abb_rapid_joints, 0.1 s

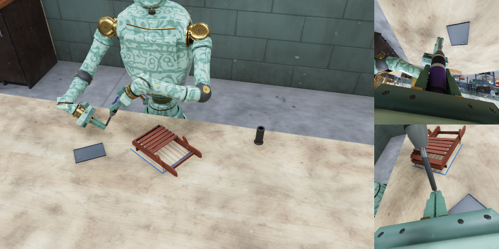R joints 32 27 -16 86 120 -111 141, 480 -160 101, -7 80 -60, 100 8 0, 2. L joints 63 16 -57 100 96 -80 4, 473 -90 236, 6 -75 -66, 100 8 0, 32. Torso joints 314. Base. Camera 1659 533 1214, -74 -17 -65, -22 98 0
T_ROB_R: MoveAbsJ [32.1,26.9,-16.3,86.2,120.1,-111.2,141.4], vmax, fine, tool0;
T_ROB_R: g_MoveTo 1.7;
T_ROB_L: MoveAbsJ [63.1,15.9,-56.6,99.7,95.6,-79.7,4.0], vmax, fine, tool0;
T_ROB_L: g_MoveTo 31.8;
Set_torso [313.8];
Set_base [0.0,0.0,0.0];

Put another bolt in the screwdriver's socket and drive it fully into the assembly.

T_ROB_R: MoveAbsJ [32.3,26.8,-16.5,86.4,120.1,-111.1,141.7], vmax, fine, tool0;
T_ROB_R: g_MoveTo 0.0;
T_ROB_L: MoveAbsJ [63.1,16.0,-56.5,99.8,95.7,-79.7,4.0], vmax, fine, tool0;
T_ROB_L: g_MoveTo 0.5;
